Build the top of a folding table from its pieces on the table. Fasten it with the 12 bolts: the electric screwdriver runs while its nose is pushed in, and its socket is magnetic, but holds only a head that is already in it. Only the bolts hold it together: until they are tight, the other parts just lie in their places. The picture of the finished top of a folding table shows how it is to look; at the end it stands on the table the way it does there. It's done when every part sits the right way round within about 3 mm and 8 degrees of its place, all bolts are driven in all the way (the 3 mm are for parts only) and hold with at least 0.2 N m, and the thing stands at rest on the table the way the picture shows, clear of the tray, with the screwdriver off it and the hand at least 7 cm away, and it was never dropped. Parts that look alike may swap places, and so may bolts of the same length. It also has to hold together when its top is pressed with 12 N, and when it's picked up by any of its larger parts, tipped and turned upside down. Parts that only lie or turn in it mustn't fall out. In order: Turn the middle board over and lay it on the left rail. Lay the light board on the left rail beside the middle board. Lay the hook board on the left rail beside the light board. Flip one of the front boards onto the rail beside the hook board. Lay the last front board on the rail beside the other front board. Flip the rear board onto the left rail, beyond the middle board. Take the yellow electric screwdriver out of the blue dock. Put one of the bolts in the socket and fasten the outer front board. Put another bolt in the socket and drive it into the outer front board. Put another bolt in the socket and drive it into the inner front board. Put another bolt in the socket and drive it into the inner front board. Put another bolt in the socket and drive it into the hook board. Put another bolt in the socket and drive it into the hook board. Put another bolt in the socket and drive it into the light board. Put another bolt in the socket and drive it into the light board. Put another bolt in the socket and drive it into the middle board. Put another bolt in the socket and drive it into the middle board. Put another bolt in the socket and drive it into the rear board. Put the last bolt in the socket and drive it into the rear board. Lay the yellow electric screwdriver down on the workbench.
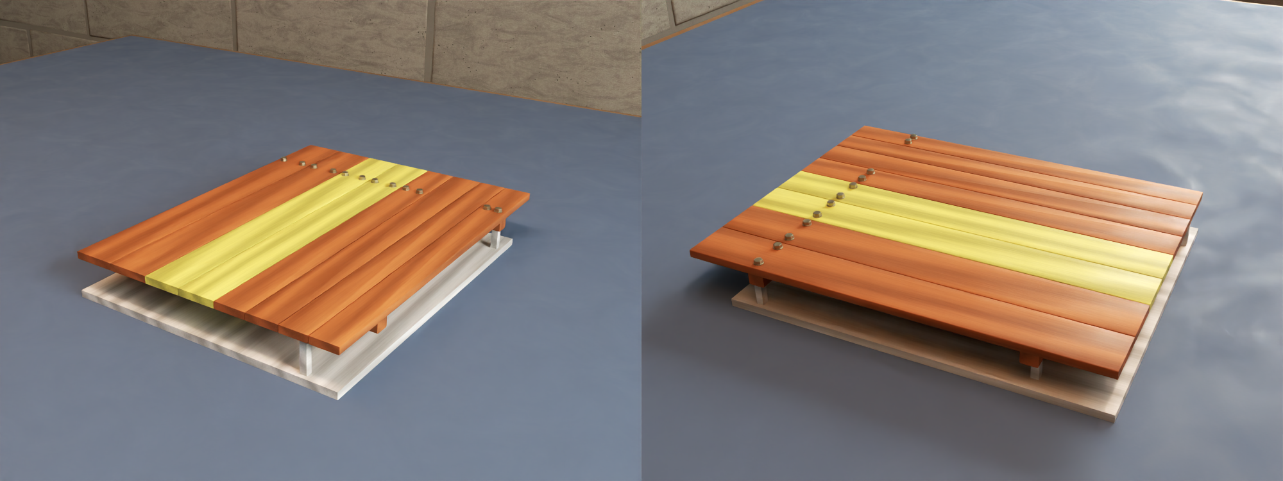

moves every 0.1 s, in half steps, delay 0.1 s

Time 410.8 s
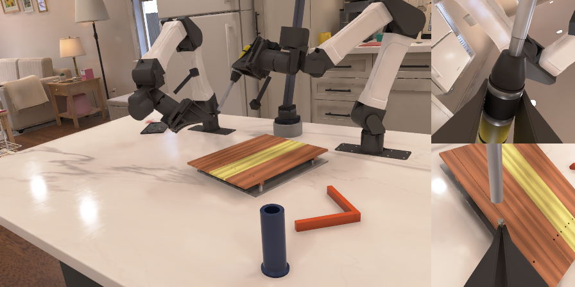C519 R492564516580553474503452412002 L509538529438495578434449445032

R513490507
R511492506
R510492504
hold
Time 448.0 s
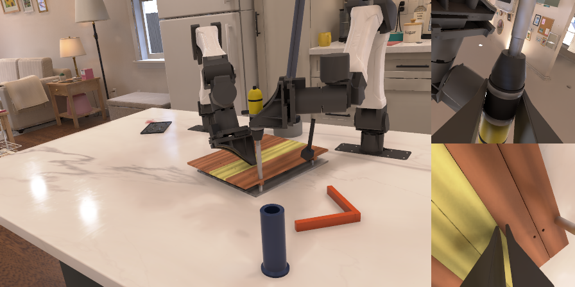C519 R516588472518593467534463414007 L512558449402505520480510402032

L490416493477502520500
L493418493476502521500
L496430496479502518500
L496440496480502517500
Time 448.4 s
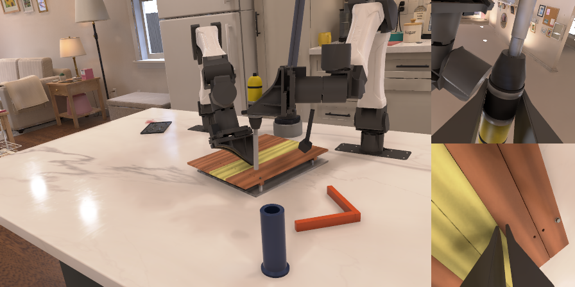C519 R516588472518593467534463414007 L511550448402500521479503402032

L497448497
L499458499490500507500
L500468497499498501500
L500474500501498499500
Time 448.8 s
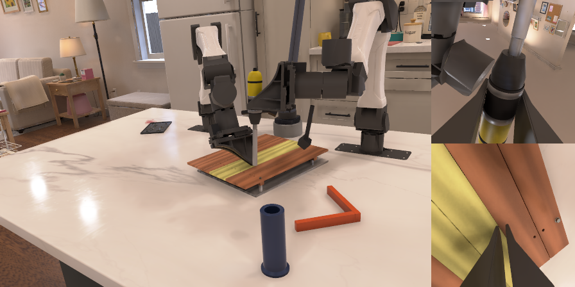C519 R516588472518593467534463414007 L511549448402500521479503402032

L499476499497498500500
L500472494493498504500
hold
hold
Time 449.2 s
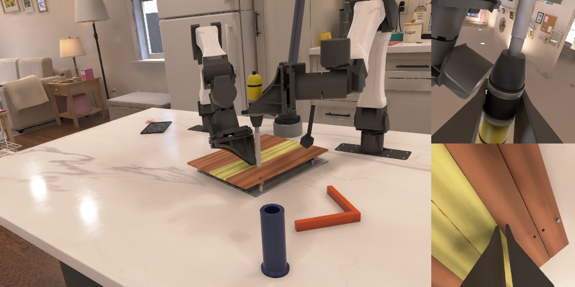C519 R516588472518593467534463414007 L512550449402504521479510403032

L494462494
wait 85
R487566533
R489562531 L496460493
R492554525517500508500 L497458494
R493542521514500506500 L496456496
R494530514511500506500 L496456496487500510500
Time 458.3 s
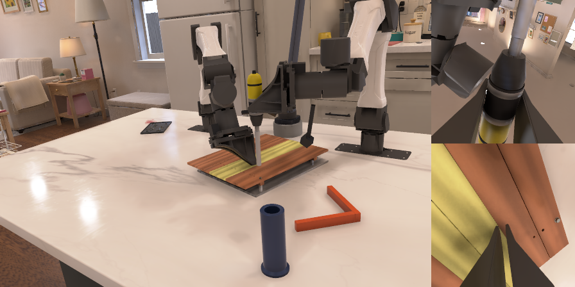C519 R516588472519593467533462414007 L512550449402504521479510403032

R497512511507500504500 L497456497487502510500
R492496508504500504500 L493458507486504511500
R480482511501500504500 L489458520483506511500
R465470516500498506500 L482458538479510513500
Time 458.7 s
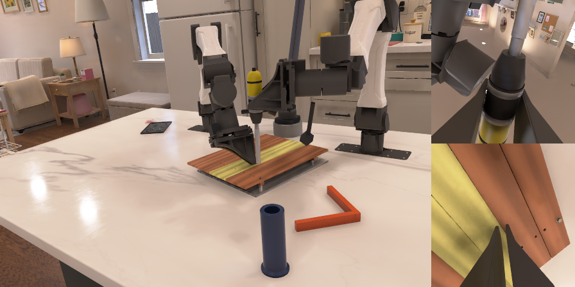C519 R515587473519593468534464413007 L511548450403504522478509403032

R442466524499500507500 L475458562475516517500
R425470535499500510500 L470460578473520518500
R414482550501500510500 L468458595469522520500
R408494558503500508503 L468454603466524523500
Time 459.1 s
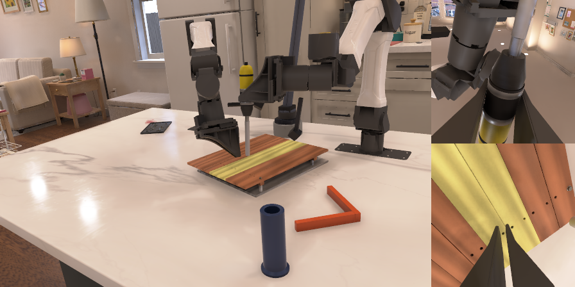C519 R504583478515594468536465413007 L507546463406502534466498406032

R408502564506500508500 L469450610468526527500
R410504565507500510500 L473452612470526527500
R411504569506502508500 L483452613472524528500
R411502575506502508500 L492450613472524531500
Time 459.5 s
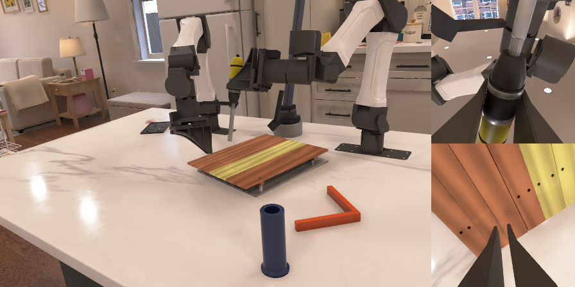C519 R486583490509595471537470412010 L502543486414499551450480416032

R414502578507504507500 L500448613473524533500
R415500576507504507500 L506446610473524535500
R418502582507504504500 L511444607476524535500
R422502586507506504500 L513446600479522535500
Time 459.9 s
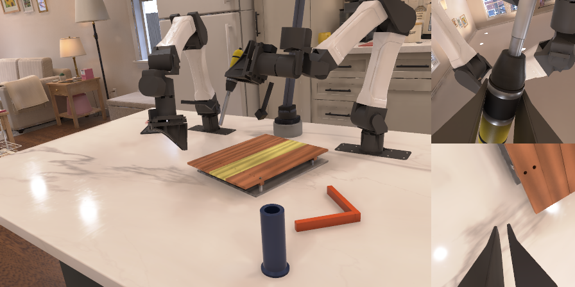C519 R468584505504597475536475410010 L503540509425497567439463430032

R427504591508508506500 L516450586483518534500
R432504593508508503500 L516454569486514531500
R434506595508508503500 L514456548489510528500
R436508598508510503500 L509458531492506525500
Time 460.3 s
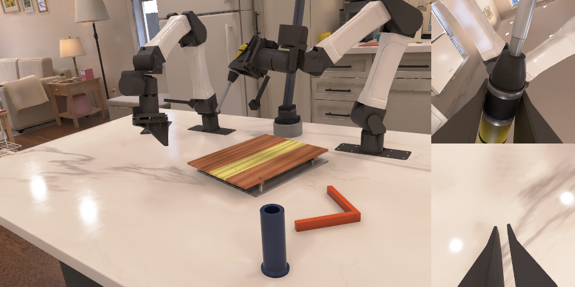C519 R453585522500598480531481407010 L507537525436495577435451442032

R444508599508510500500 L503460514
R449506602510510499500 L500462503
R452504605510512499500
R459502606507514499500
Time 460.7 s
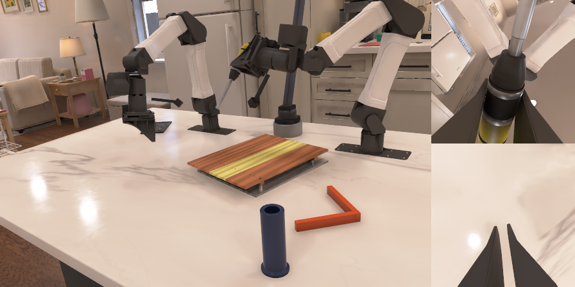C519 R441587541498599485524486404010 L508537528438495579434449445032

R463502610506514497500
R469502613507514496500
R475500616507516496500
R485498617507518496500
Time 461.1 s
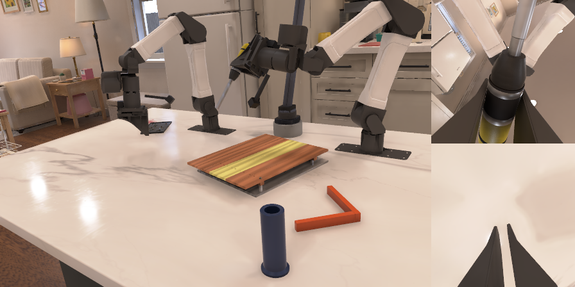C519 R433587562498599489513490401010 L508537528438495579434449445032

R494500619506518494500
R503502616504518493500
R510504609504520493500
R514506599504520493500
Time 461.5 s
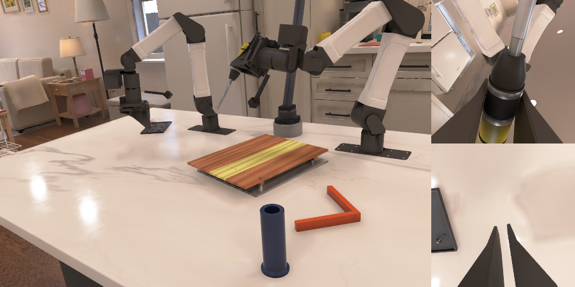C519 R432588585500600492500492400010 L508537528438495579434449445032

R516512583503516494500
R516518569501512496500
R514522551501510493500
R511524534
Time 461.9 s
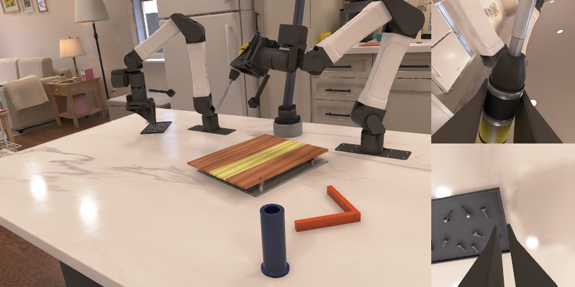C519 R434590600502600494488494401010 L508537528438495579434449445032

R506522520
R503518508501500499500
hold
R501506504
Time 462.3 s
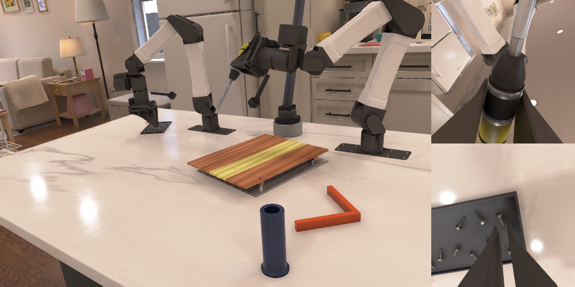C519 R434593603504600494487495401010 L508537528438495579434449445032

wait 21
R500506503501498499500
R500506503500494500500
R500508503500488500500
R500510500500484500500
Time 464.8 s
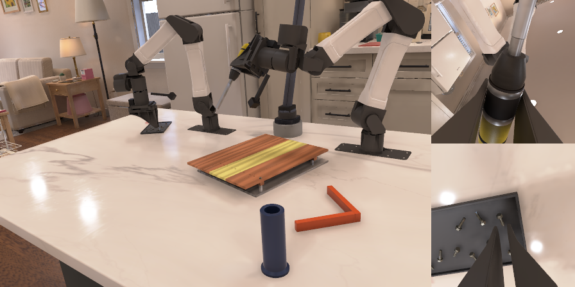C519 R434594603504600494488494401010 L508537528438495579434449445032

R500510500500486500500
R500508500503488500500
R500506500
R500504500500496500500
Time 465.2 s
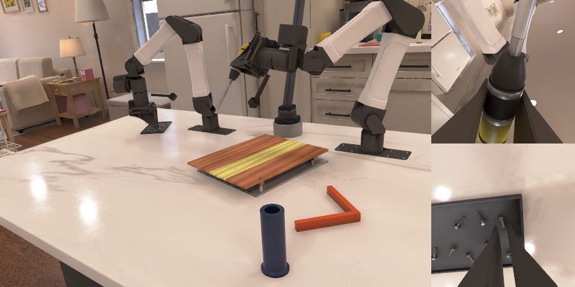C519 R434595603504600494497495400010 L508537528438495579434449445032

R501504501
hold
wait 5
R500506500
R499508499
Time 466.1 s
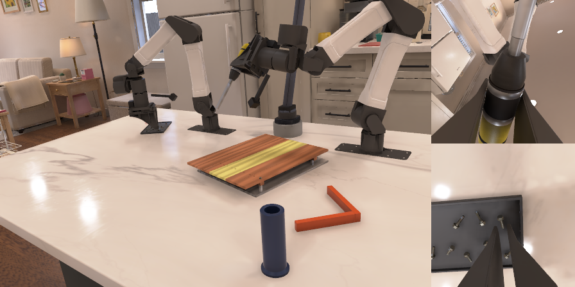C519 R434595603504600495499495400010 L508537528438495579434449445032

R500512500
R500514500
R501510501499500499500
R500506500
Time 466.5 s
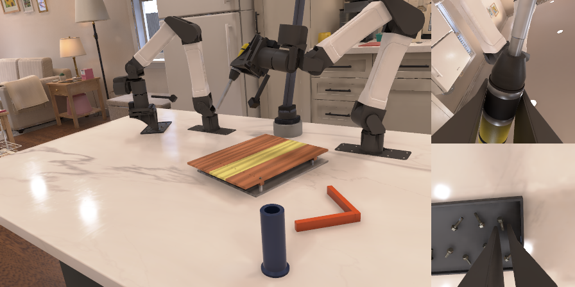C519 R434597603504600495499495400010 L508537528438495579434449445032

R499504499500500500500
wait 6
R500504500
R500506500
R501508499
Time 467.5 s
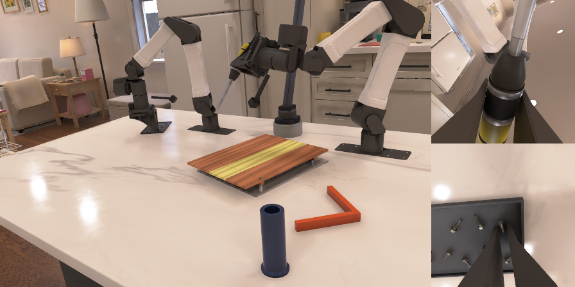C519 R434597603504600494498494400010 L508537528438495579434449445032

hold
R501506499500500500497
hold
R503506500499500499497
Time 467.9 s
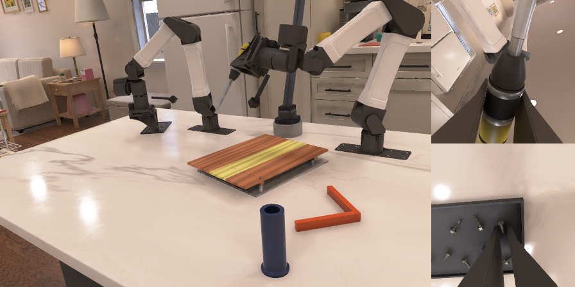C519 R434598603504600495499495400006 L508537528438495579434449445032

hold
R501506499
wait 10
R501502499
R500498500
R500492500
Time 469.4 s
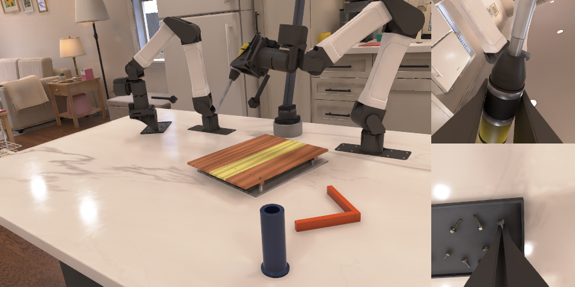C519 R434597603504600494499494400002 L508537528438495579434449445032

R497486497
R496478493499500501500
R494474483496498501500
R496472465492496500500
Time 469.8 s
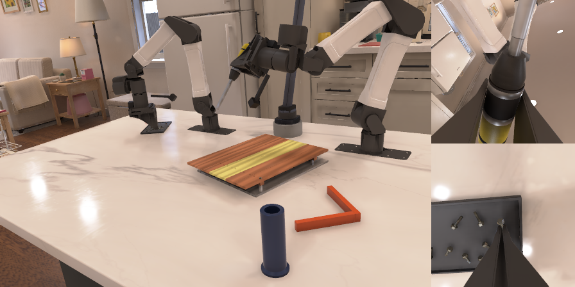C519 R434595602505600494499494400002 L508537528438495579434449445032

R494476446489494497500
R497482424483494494500
R500486409480492492500
R508486398477490489500
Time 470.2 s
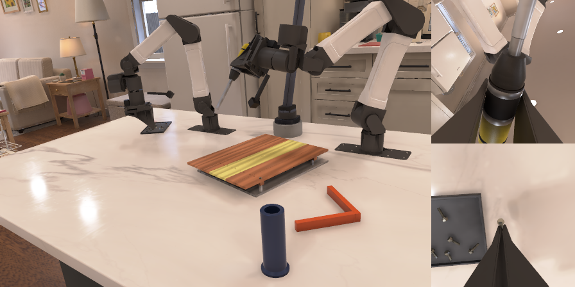C519 R433591590507599485503484401002 L508537528438495579434449445032

R515484391477490486500
R524482388479490482500
R530480391480490480500
R539480392482490479500
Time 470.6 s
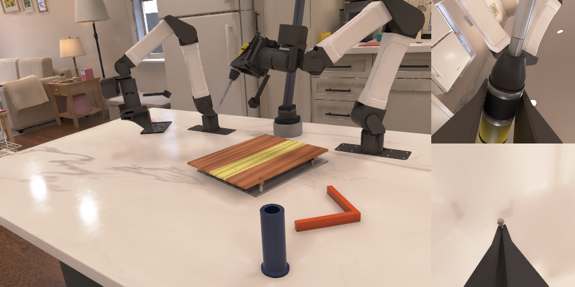C519 R436588569519594471508469405002 L508537528438495579434449445032

R547478394483490477500
R554476398486490475500
R558476405487490473500
R566474408489488472500
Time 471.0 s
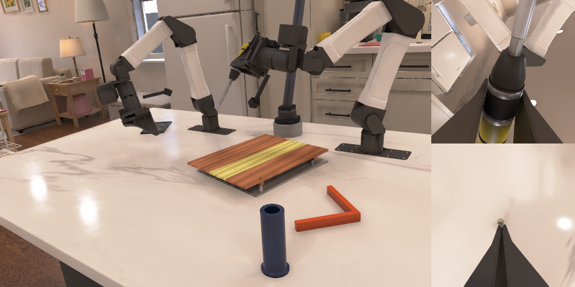C519 R446584549534586463510458410002 L508537528438495579434449445032

R573472412490488470500
R578468419493488470500
R582466426496490470500
R586466431499488467500
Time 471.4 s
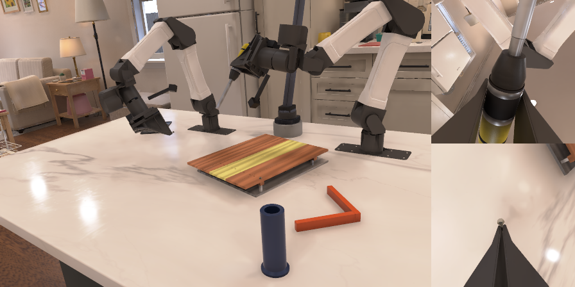C519 R460578532553575462508450414002 L508537528438495579434449445032

R590466438501488467500
R592466442503488469500
R590464449504488470500
R579464460503490475500
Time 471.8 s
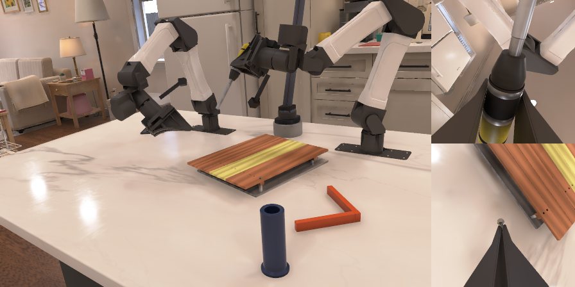C519 R478572520571563467505449414002 L508537528438495579434449445032

R566464473504492479500
R552466484504494484500
R537470491
R523476497501500496500
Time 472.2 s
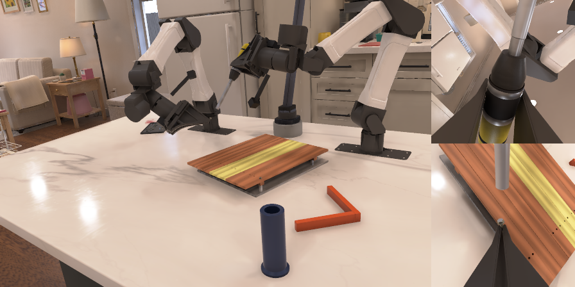C519 R490565516580554473504450413002 L508537528438495579434449445032

R513480501500500497500
hold
hold
R503494500
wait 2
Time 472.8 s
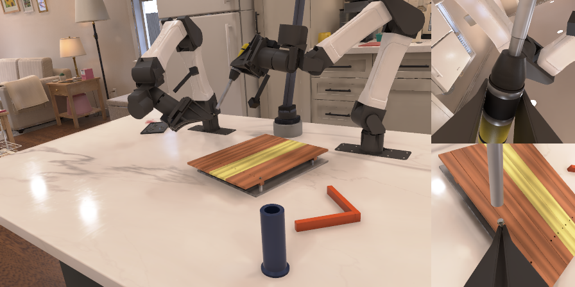C519 R492563516581553473503451413002 L508537528438495579434449445032

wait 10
R504492501
R506492503
R507492507
R510490510
R513488510
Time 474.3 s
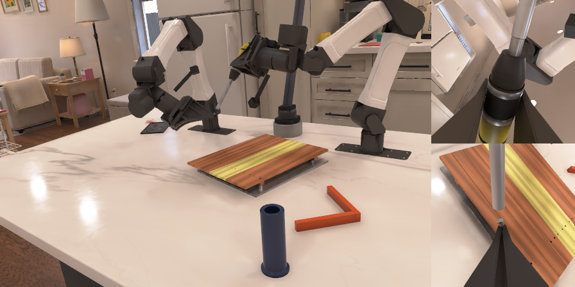C519 R492562517580553473504451413002 L508537528438495579434449445032

R511488508
R508490508
hold
L497460497
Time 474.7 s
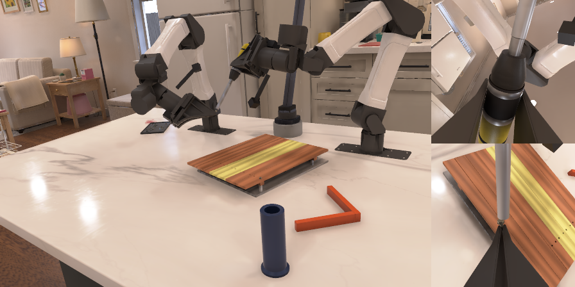C519 R494561518580553473504451413002 L508537528438495579434449445032

R503496500501500499500
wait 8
R501494499500500500500
R501490499
R503490497
R504490499 L497462497
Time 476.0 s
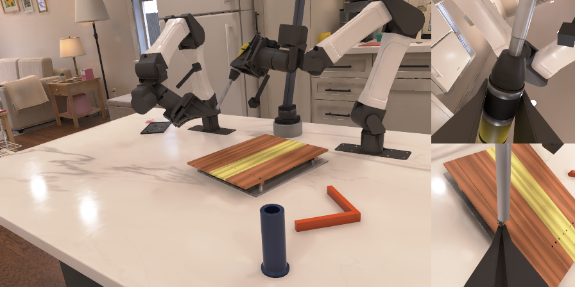C519 R494561518581553474504451413002 L508537528438495579434449445032

R506488500499502499500 L496468496497496517500
R506484500499502496500 L496472496497496514500
R507484499 L497476497497496511500
R506486497 L499478501
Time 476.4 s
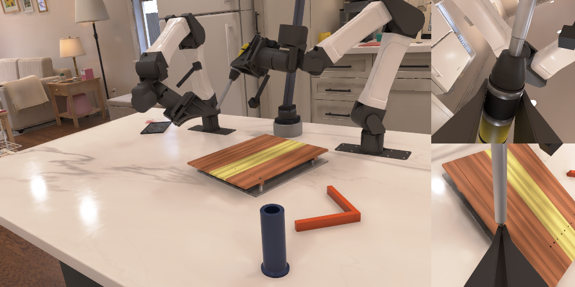C519 R494560518580553473503451413002 L508537528438495578434449445032

R506484494499502493500 L497482497500498508500
L497484497
L497482500499498510500
R506486497500500494500 L494480497497496511500
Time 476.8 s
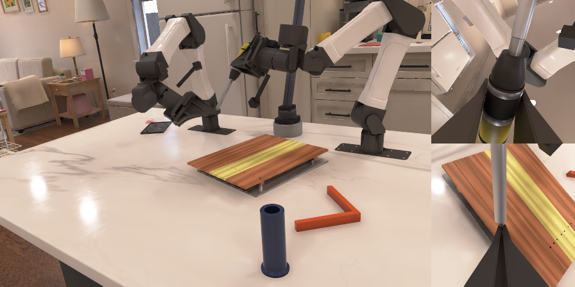C519 R494560518581553473503451413002 L508537528438495578434449445032

hold
hold
L496480496
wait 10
R507486499503502492500
R508486500506504492500
R507486501508504492500 L496480496
